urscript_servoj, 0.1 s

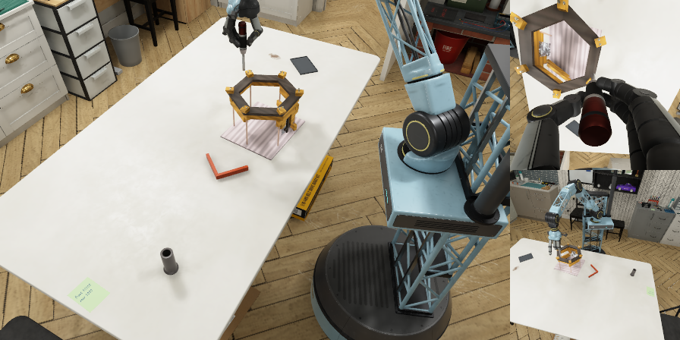R joints 57 40 34 74 -21 71 -6, 690 -460 367, 2 1 -100, 96 -28 2, 15, tips 0 -23 174, 30 10 175, 0 15 177, -30 95 176. Torso joints 506. Base. Camera 464 934 1154, 9 -67 -73, -99 -13 0
servoj([0.9879, 0.6974, 0.5973, 1.2945, -0.3728, 1.2479, -0.1021])
rq_move(229)
set_thumb([0.000, -0.023, 0.174])
set_index([0.030, 0.010, 0.175])
set_middle([0.000, 0.015, 0.177])
set_ring([-0.030, 0.095, 0.176])
set_torso([0.506])
set_base([0.000, 0.000, 0.0000])

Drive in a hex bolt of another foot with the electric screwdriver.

servoj([1.0106, 0.7121, 0.5868, 1.2745, -0.3727, 1.2521, -0.1399])
rq_move(254)
set_thumb([0.000, -0.004, 0.165])
set_index([0.030, 0.000, 0.171])
set_middle([0.000, -0.005, 0.167])
set_base([0.000, 0.000, -0.0001])
